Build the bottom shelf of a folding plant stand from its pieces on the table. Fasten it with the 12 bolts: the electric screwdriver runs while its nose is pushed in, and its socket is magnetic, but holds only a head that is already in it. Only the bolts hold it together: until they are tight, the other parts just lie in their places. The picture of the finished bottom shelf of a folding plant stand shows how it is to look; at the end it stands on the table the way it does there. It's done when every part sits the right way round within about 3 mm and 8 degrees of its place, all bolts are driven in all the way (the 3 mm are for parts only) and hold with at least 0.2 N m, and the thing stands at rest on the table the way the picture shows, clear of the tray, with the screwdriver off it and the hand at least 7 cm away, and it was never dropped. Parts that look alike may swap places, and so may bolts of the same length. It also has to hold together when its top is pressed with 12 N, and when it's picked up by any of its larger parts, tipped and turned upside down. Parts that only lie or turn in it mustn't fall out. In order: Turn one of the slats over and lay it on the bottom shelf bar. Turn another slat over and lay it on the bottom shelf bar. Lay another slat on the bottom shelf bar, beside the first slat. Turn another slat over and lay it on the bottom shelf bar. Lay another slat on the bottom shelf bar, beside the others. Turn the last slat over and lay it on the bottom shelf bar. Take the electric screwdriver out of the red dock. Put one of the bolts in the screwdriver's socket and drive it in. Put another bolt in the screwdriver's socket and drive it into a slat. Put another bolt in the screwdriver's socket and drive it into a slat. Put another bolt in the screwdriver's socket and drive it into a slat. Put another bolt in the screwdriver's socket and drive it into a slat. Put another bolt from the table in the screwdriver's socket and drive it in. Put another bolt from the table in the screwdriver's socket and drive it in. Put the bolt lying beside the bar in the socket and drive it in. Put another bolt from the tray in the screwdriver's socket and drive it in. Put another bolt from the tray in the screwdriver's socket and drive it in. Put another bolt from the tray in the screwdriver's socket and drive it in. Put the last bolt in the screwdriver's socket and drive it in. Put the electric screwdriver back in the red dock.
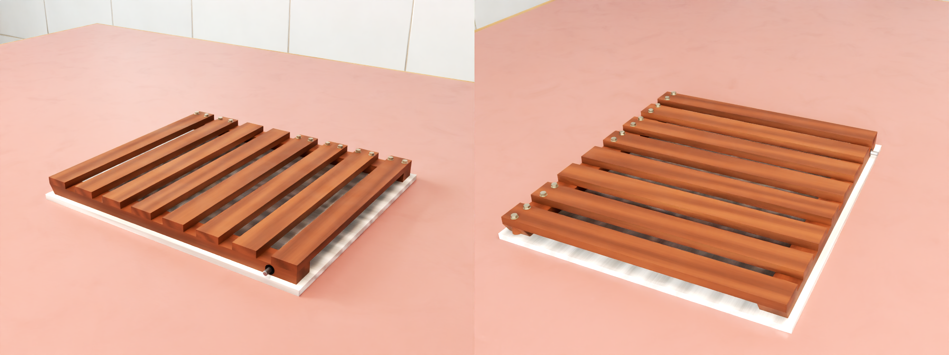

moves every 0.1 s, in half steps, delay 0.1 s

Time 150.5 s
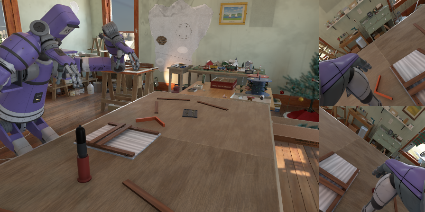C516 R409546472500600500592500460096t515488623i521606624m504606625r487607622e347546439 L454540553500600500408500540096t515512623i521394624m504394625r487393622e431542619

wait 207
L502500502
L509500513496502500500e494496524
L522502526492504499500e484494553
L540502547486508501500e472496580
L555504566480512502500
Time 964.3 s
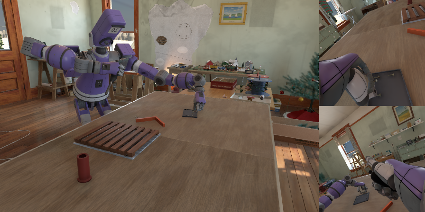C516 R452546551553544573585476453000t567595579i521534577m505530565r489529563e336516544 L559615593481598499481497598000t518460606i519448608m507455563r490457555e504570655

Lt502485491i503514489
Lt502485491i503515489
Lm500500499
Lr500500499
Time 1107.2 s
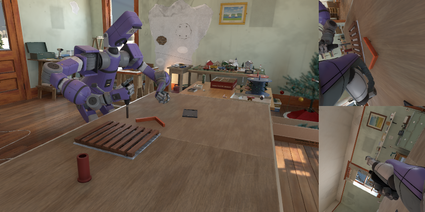C516 R467559538559469574576490436000t566595579i521534577m505529565r489529562e358548543 L514598590566555450570477568000t518459606i519447608m507455563r490457556e505587698

L457494483492522471500
L465496485494518475500
L473496490495514484500
L484498495499508492500i503513490
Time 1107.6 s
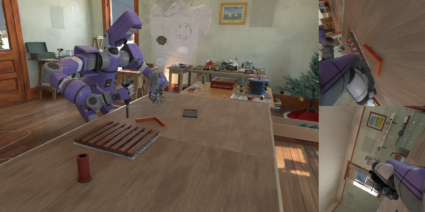C516 R466559538559469574576490436000t566595579i521534577m505529565r489529562e358548543 L504596586567537436574465557000t518459606i519447608m507455563r490457556e504588698

L494498498
hold
L500500500500500500500
hold
Lt501488492
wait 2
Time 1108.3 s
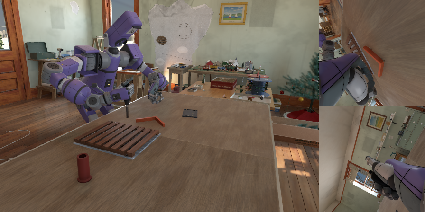C516 R466559538559469574576490436000t566595579i521534577m505529565r489529562e358548543 L503596585567535434575463556000t518459606i519447608m507455563r490457556e504589697

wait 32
R502494502
R507486509502500500500
R523474520504500498500 Lt500488492
R545466538508500495500
R564460551515500493500
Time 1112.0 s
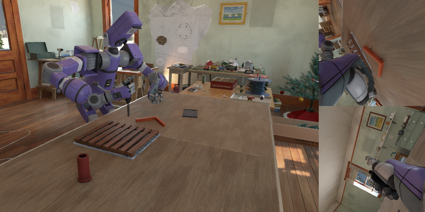C516 R468557540559468574576491436000t566595579i521534577m505529565r489529562e359548543 L503596585567535434575463556000t518459606i519447608m507455563r490457556e504589697

R574460556517500493500
R574460556517500493500e559512491
R574458556517500493500
R572456556517500493500 Lt501488493
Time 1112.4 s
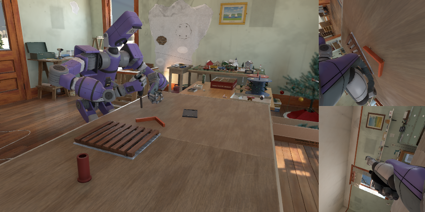C516 R481549550557457570576494435000t566595579i521534577m505529565r489529562e369551541 L503596585567535434575463556000t517459606i519447608m507455563r490457556e504589697

R570460556517502493500
R570458556517502493500e574522504
R570458558517500493500
R570460558517500493500e585518513
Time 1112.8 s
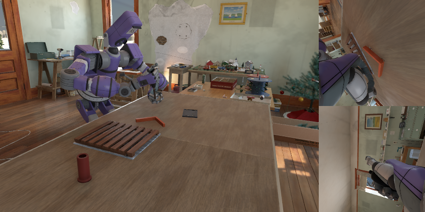C516 R497539562554445564576498435000t566595579i521534577m505529565r489529562e384556541 L503596585567535434574463556000t517459606i519447608m507455563r490457556e504589697

R562476553515502493500
R551494544512502495500
R534518533e545518518
R520532524502500500500
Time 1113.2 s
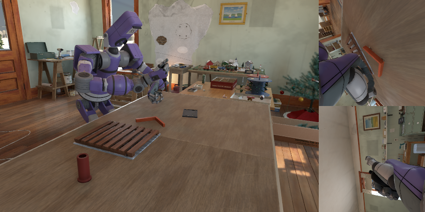C516 R512533574550434556576501435000t566595579i521534577m505529565r489529562e400561544 L503596585567535434574463556000t517459606i519447608m507455563r490457556e504589697

R511532517
R505524510
hold
R500502502
